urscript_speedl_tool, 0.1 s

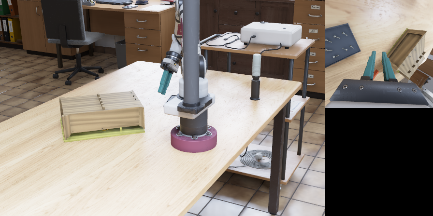R -16 671 1975, -33 83 -45, -47 -56 -69, 18. Camera 1517, -1 35 93, 100 2 0

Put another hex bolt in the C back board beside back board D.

speedl(in_tool([0.007, -0.067, -0.014, 0.29, 0.11, -0.67]), a=5)
rq_move(193)
